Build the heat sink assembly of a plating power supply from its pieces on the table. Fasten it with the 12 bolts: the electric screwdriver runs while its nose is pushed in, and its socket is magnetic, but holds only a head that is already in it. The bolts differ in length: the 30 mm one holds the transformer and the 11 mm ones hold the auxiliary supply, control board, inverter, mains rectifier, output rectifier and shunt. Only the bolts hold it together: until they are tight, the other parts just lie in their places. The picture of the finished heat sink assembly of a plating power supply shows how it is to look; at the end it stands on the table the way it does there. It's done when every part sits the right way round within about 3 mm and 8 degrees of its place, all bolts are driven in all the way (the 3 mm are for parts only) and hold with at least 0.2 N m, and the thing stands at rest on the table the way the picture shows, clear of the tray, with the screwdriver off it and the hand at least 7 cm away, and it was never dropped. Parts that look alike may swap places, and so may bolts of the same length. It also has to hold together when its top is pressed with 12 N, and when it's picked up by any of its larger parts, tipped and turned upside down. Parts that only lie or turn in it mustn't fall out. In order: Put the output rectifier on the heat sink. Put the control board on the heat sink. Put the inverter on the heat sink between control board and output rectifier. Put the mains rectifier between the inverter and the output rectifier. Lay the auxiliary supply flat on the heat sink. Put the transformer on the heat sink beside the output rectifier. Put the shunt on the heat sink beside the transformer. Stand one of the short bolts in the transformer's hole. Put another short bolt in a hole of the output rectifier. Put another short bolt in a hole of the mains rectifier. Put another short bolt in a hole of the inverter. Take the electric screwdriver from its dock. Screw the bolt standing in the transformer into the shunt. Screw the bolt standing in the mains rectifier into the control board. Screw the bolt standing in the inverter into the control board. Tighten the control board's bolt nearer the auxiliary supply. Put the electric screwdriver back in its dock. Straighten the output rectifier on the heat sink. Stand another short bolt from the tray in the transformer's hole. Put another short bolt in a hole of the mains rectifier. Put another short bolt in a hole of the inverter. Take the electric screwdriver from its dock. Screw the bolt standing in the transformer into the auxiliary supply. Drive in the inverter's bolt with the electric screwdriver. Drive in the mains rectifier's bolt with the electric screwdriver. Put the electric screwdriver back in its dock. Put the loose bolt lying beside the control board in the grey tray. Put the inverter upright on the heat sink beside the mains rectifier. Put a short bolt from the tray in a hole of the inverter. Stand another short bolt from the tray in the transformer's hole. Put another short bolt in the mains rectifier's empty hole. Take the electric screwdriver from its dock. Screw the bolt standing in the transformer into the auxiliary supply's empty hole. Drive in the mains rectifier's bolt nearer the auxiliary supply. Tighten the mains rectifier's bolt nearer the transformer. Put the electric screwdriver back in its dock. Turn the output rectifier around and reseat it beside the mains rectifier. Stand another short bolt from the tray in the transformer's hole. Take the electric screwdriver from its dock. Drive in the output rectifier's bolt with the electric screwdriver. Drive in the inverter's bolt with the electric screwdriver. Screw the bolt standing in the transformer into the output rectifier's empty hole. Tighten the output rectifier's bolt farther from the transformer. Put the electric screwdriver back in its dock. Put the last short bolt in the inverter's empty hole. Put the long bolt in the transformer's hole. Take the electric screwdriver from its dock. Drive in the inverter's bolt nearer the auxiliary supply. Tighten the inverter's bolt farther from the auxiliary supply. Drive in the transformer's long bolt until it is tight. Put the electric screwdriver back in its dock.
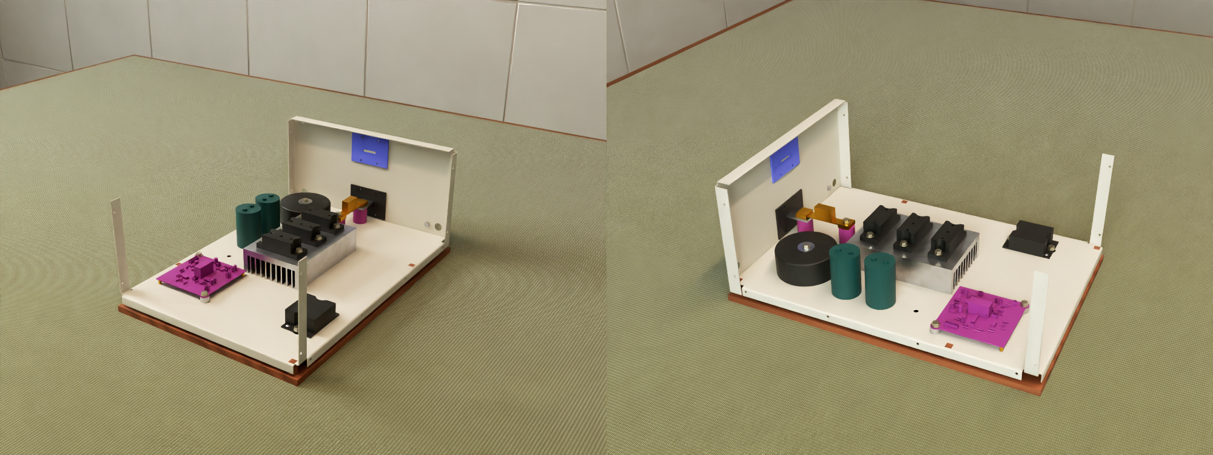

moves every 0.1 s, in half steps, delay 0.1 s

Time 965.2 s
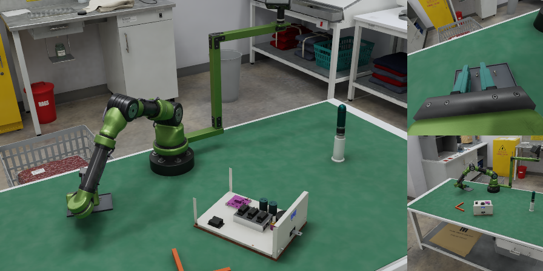C527 R392715574478542588597500524024e435635568

hold
R500500500
hold
hold
